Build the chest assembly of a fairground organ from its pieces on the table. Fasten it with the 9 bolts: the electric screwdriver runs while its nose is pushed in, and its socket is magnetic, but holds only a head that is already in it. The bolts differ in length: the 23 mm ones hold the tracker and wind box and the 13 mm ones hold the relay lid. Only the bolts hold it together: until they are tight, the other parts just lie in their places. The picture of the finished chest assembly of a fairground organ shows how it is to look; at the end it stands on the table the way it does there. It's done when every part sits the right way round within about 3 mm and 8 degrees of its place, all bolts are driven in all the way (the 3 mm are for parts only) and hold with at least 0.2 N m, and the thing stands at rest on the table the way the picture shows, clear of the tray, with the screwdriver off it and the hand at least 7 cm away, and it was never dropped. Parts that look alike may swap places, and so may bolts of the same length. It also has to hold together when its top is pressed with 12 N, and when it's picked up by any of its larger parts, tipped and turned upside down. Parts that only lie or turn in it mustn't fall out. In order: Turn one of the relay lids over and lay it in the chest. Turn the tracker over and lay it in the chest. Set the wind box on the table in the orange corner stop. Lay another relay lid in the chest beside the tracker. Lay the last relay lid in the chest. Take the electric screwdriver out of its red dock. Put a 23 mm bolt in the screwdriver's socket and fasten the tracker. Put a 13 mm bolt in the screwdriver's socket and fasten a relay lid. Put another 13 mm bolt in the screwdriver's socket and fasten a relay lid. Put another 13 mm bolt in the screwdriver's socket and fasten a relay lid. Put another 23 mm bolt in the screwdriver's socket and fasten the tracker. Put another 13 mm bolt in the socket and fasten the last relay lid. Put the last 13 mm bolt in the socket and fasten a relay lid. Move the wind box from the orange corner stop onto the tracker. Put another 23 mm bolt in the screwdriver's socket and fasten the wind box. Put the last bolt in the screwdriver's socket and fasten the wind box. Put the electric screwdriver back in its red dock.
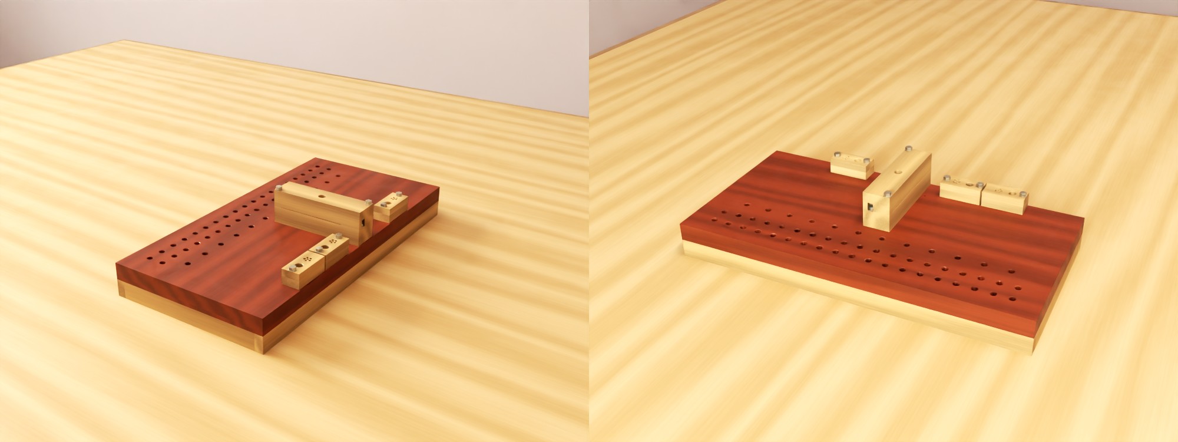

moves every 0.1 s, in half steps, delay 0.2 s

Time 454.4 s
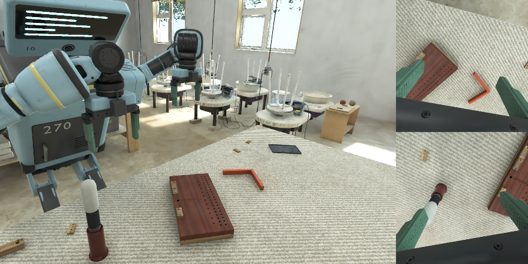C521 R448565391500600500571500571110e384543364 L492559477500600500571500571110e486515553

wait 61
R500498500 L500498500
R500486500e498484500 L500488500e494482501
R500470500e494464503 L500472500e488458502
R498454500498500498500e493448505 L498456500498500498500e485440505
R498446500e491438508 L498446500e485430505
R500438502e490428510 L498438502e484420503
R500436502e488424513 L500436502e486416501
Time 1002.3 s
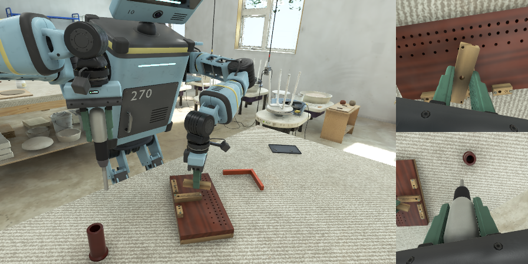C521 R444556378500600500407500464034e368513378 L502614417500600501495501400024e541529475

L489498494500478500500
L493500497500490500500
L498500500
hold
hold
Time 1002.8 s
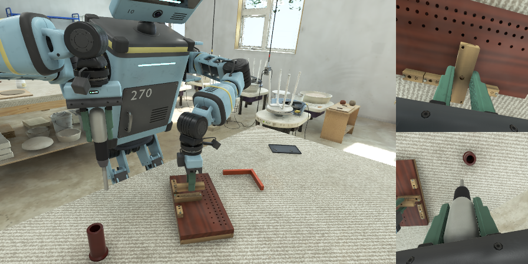C521 R444557378500600500407500464034e368513378 L498614415500600501519501402024e538530473

hold
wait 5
L500500500500498500500
hold
hold
hold
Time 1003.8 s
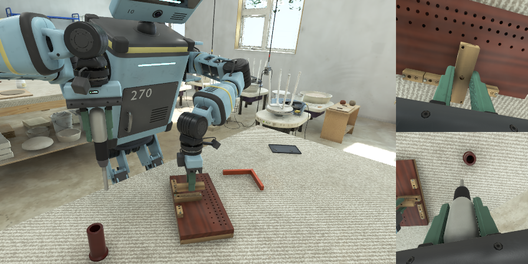C521 R444557378500600500407500464034e368513378 L499614415500600501520501402024e538530474

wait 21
L496504499
L491510498
L489516498
L492520500
L494518501
L498512500
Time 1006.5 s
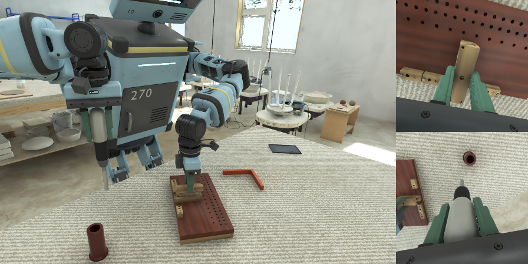C521 R444557378500600500407500464034e368513378 L497617414500600501520501402024e537532473

L500508500
L500506500
L500504500
L500504500
L500506500
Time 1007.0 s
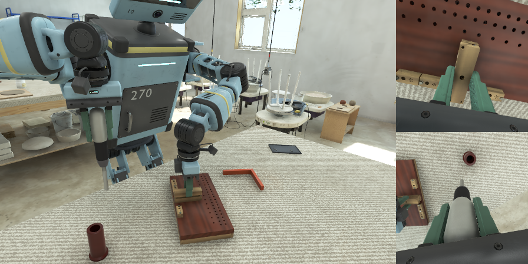C521 R444557378500600500407500464034e368513378 L497619414500600501520501402024e536533472

L500508502
L500506502500498500500
L502506502500496500500
L502508502500494500500
R500498500
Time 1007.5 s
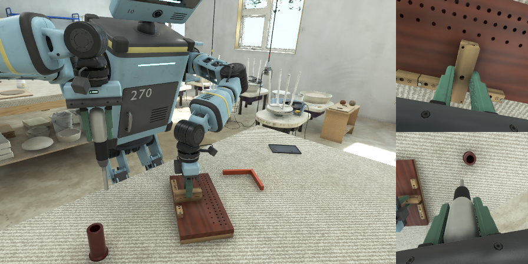C521 R444557378500600500407500464034e368513378 L497620414500600500521500402024e536534472

L505510503502504500500
L505510503502510500500
hold
L500508502
L496508501500496500500
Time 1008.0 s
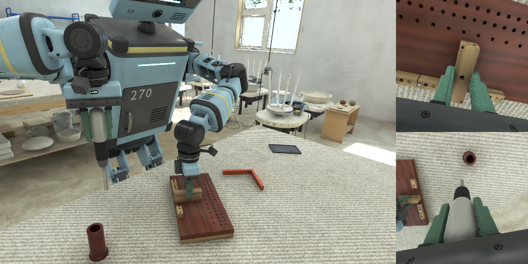C521 R444557378500600500407500464034e368513378 L497620414500600500519500402024e536534472

L492508502500490500500
hold
L494508501
L494508501502502500500
L494508501502506500500
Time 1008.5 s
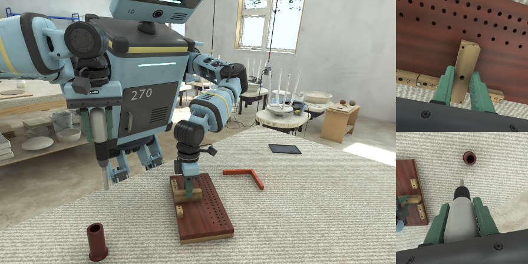C521 R445557378500600500407500464034e368513378 L497620414500600500521500402024e536534472

L494508499500508502500
L496508501
L498508500500500502500
L498508500500496502500
L500508500
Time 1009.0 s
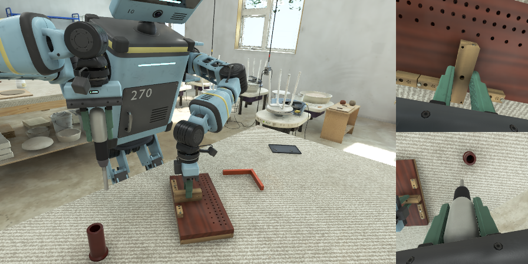C521 R444557378500600500407500464034e368513378 L497620414501600501519501402024e535534472

L500508500500496500500
L500506502500498500500
L500504502500500500500
hold
hold
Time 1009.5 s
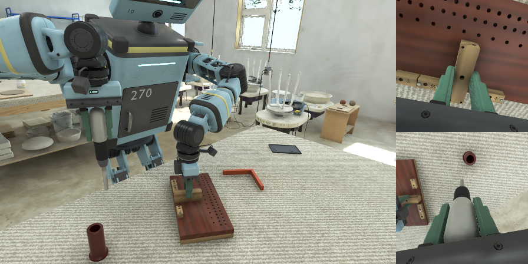C521 R444557378500600500407500464034e368513378 L497620414501600501520501402024e536534472

hold
hold
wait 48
L500504502500502500515
L500504502500502500513
hold
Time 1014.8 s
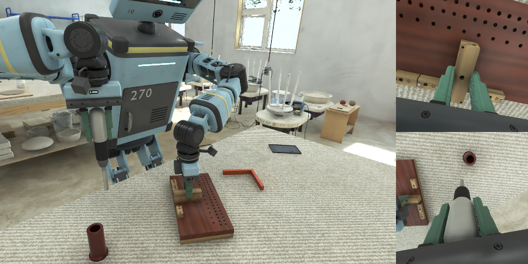C521 R444557378500600500407500464034e368513378 L497620414501600501520501402024e536534472

hold
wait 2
L500498500
L500494500
L500484500
L500470500
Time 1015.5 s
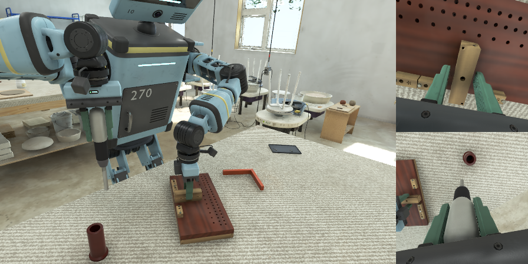C521 R444556378500600500407500464034e368513378 L497621414501600501519501402037e536534472

L505460507500502500474
L518460519500506500500
L535466532500512502500
L557474550500518502500
L570484564500524500500e568470556
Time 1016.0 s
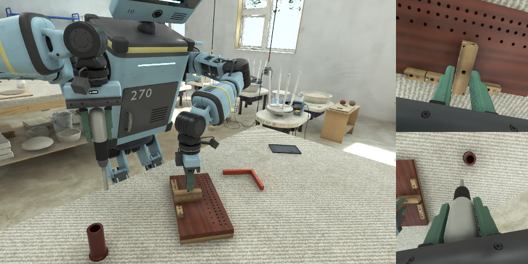C521 R444557378500600500407500464034e368513378 L498613416501600501517500402017e539529474

L577490569500526500500
L579494570502526500500
L579492572502526500500
L580494574500528500500
L582496574500528500500e549482586
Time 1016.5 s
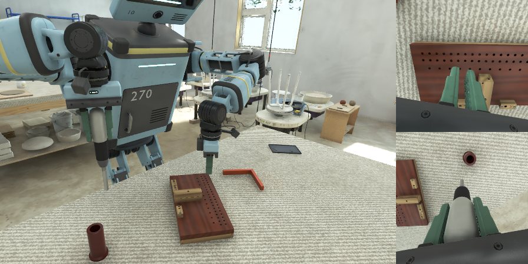C521 R444556378500600500407500464034e368514378 L516608432500600500496500400011e557522490

L583498571502528500500
L583500569502528500500
L579504570500526500500
L579500572500526500500e526490591
L580496574502528500500
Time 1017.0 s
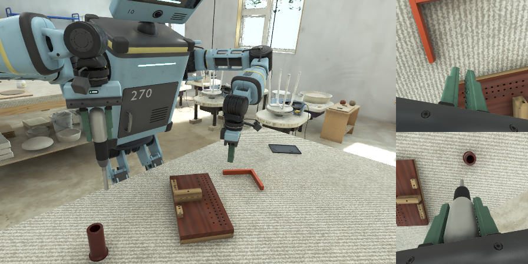C521 R444557378500600500407500464034e368513378 L538607452500600500470500405011e569519514

L580496576502528500500
L580498576500528500500
L581498572500528500500
L581498568500526500500
L583500569500526500500e494516583
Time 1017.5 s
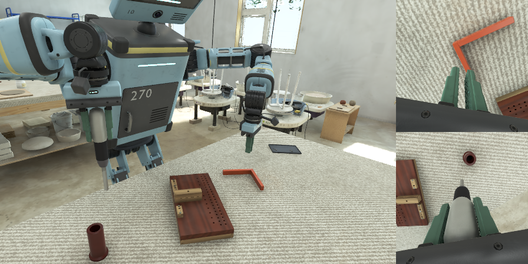C521 R444557378500600500407500464034e368513378 L559607473500600500447500415011e574518540

L583502571502528498500
L579502570502528498500
L577502571500528500500
L579502570500528500500
L581504570500528500500
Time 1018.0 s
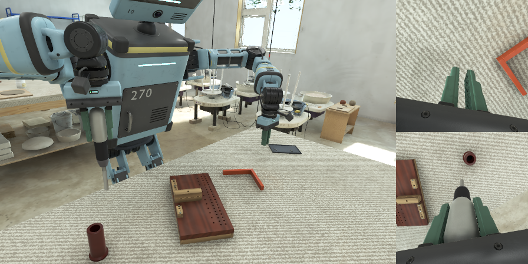C521 R444557378500600500407500464034e368513378 L583607493500600500425500433011e572521565

L579510568500528500500
L577518569500526500500e492504524
Re498496500 L577528569500526498500
L576534567500526498500
L577538569500526500500
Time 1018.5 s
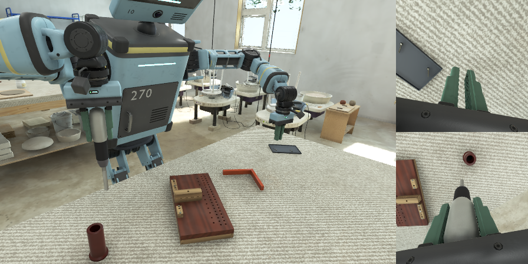C521 R444557378500600500407500464034e368514378 L602609510499600499412499452011e569523573

L572544567502526500500
L568538556502522498500
L553530543500518498500
L534520530500512498500
L520510519500508500500
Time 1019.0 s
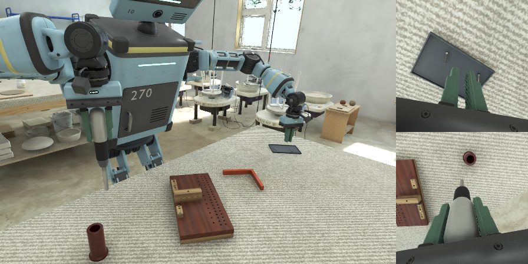C521 R444557378500600500407500464034e368513378 L622619528499600500404499473011e570528571

L507504507500504500500
hold
hold
hold
hold
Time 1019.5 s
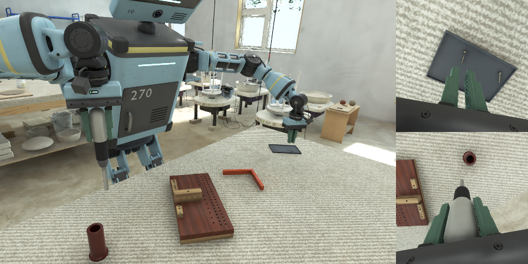C521 R444557378500600500407500464034e368513378 L627622532500600499402499480011e570530569

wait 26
L502506498
L503516493
L502528491500502500500
L502538491
L502538491500502500500
L501532494
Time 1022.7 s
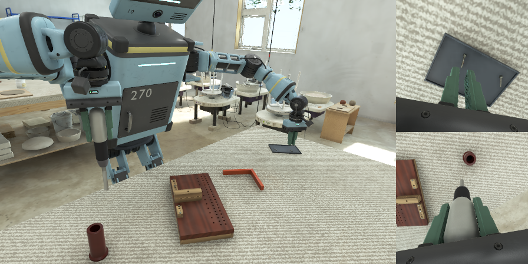C521 R444557378500600500407500464034e368513378 L627626531500600499402500480011e571532567

L500522498
L500514500
L502506500
L500506500
hold
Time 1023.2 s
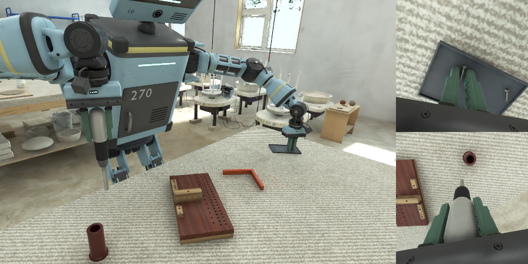C521 R444557378500600500407500464034e368513378 L628633530500600499402499481010e572536562

hold
hold
L500504500500500500490
hold
hold
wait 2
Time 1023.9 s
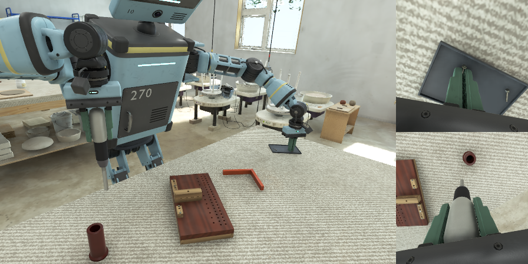C521 R444557378500600500407500464034e368513378 L628633530500600500402500481002e572536562

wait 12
L498496500
L495486497
L490468492496502503500
L478454482493506505500
L460446471490510510500
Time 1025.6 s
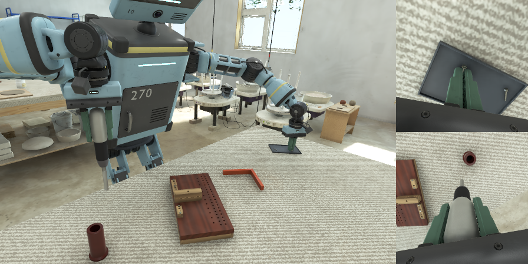C521 R444557378500600500407500464034e368513378 L627632530500600500402500481002e572535563

L441442457485514515500
L426444445480516520500
L414448437476518521500e491482528
L411460432474520521500
L407470431472522522500
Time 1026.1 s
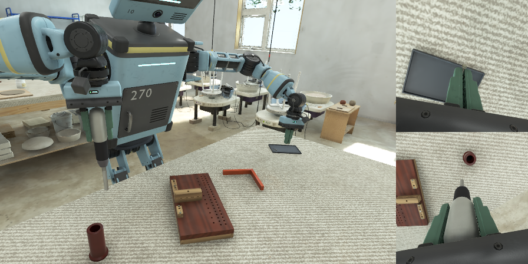C521 R444557378500600500407500464034e368513378 L613616519487598486401486493002e569528574

L403480431469522520500
L403488431469520518500
L403492429467520519500
R502498502 L402492427467520519500e502510491
R510498508 L404496427467518517500
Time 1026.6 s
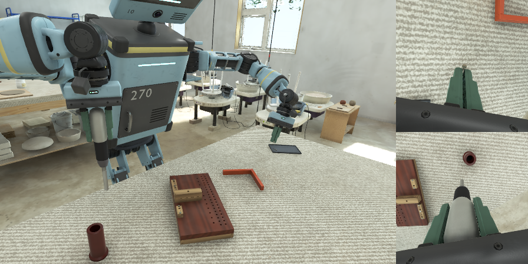C521 R444557378500600500407500464034e368513378 L588610500466588466406471518002e567529577

R520500520 L404498427465516517500
R538500537 L405500429462516516500
R553498553 L407496429462516514500e510526476
R566500565e572472482 L409494430462514514500
R571500570 L409492432462512514500
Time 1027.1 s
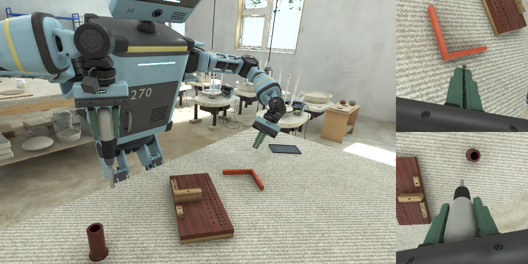C521 R450557384500600500407500464034e376510375 L562608480448567447416469544002e569534572

R573496571 L410488434462510514500
R575500573 L409488432462510512500e497546462
R575502573 L409492432462510512500
R573500571 L409492432459508510500
R571504572 L408498436462506512500
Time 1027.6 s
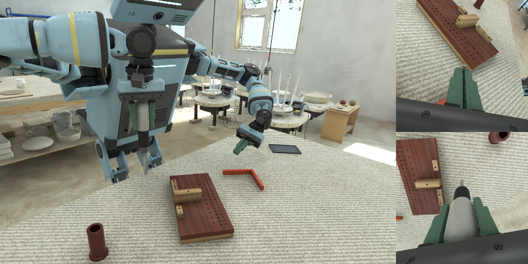C521 R470557403500600500407500464034e401500373 L538605461435540435425479562002e569547563

R573498571 L412492438461504510500
R575500569 L417494443465502509500e472576459
R575502569 L423496448471500508500
R572502567 L439498457480500504500
R566500565 L455500468488500502500
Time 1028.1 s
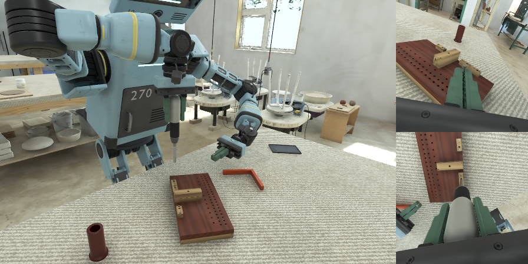C521 R489558423500600500407500464034e429497379 L514604444429510430429496570002e563568551

R556500558 L471500479
R543500544 L484502491
R529500531 L493502497
R516500517
hold
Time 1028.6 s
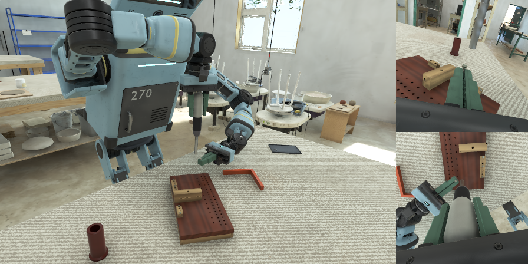C521 R504558437500600500407500464034e445496387 L506604438429504429429500571002e560573547

R500498502
hold
hold
R500498500 L500500500500500500509
hold
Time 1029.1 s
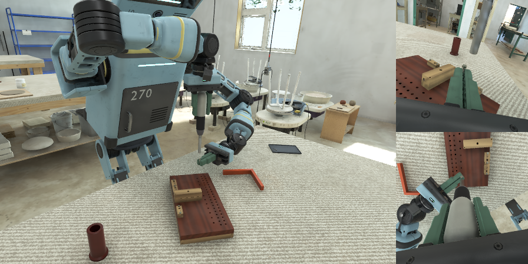C521 R506559439500600501407500464034e447496389 L506604438429504429429500571002e560573547

hold
hold
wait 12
R500502500
R502506498
R504510497
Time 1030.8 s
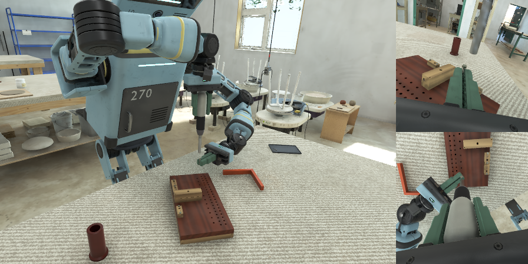C521 R506559439500600500407500464034e447496389 L506604438429504429429500571003e560573547

R503514495
R503514495
R501510496
R500508498 L500498500
R500508500
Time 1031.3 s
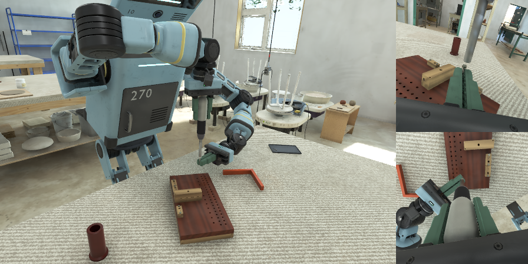C521 R506562438500600500407500464034e448498388 L506604438429504429429500571003e560573547

R500506502
hold
R498502500
R496502499
R497502496
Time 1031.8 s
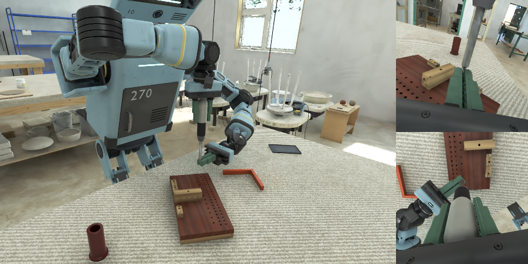C521 R506564438500600500407500464034e448499388 L506604438429504429429500571003e560573547

R501502494
R503502495 L500496500498500500509
R507502503
R503500506
R497498507 L498500502
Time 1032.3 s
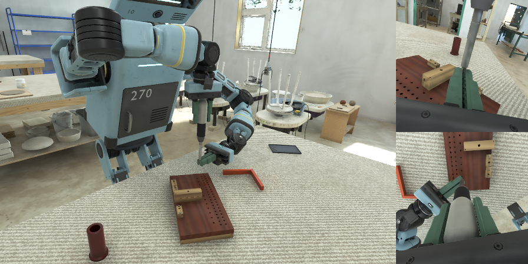C521 R506564438500600501407500464034e447499388 L506603438429504429429500571003e560573547

R494500501
hold
R500504498500500500500
R502508500
R502510500 L500498500
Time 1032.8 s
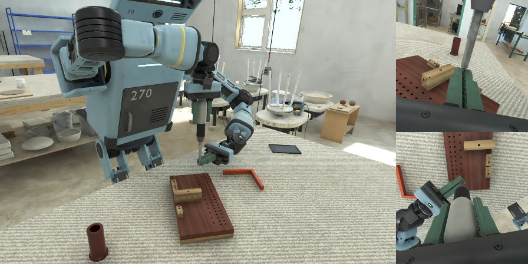C521 R506565438501600500407501464034e448499388 L505604438429504429429500571003e559573547

R500510500
hold
hold
R500506500
hold
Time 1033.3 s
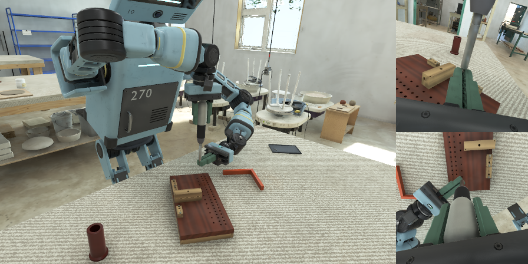C521 R506566438500600500407500464034e448500388 L506604438429505429429500571003e560573547

R500500500
R498492502
R498492502
hold
hold
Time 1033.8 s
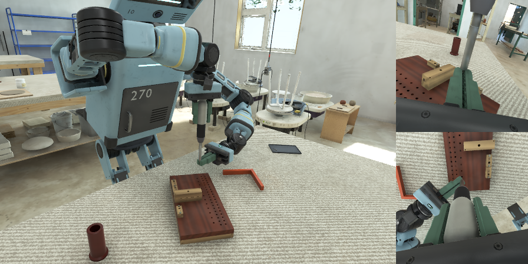C521 R506565438500600500407500464034e448500388 L505603438429504429429500571002e560573547

hold
hold
hold
hold
hold
hold
R500498500
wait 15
L500500500500500500497
hold
hold
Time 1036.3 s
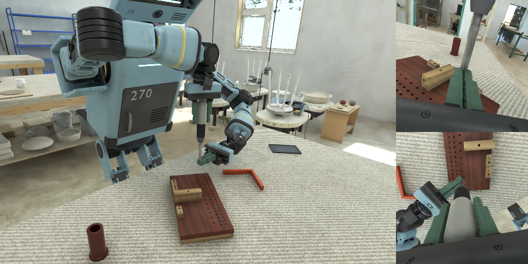C521 R506565438500600500407500464034e448500388 L505603438429504429429500571002e559573547

hold
hold
hold
hold
hold
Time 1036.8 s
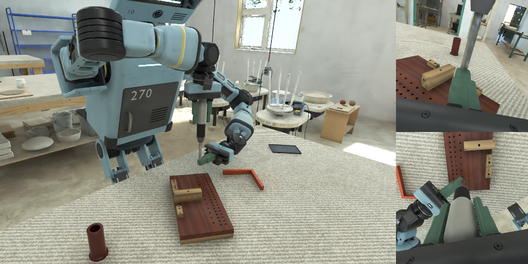C521 R506565438500600500407500464034e448500388 L505604438429504429429500571000e559573547

hold
hold
hold
hold
hold
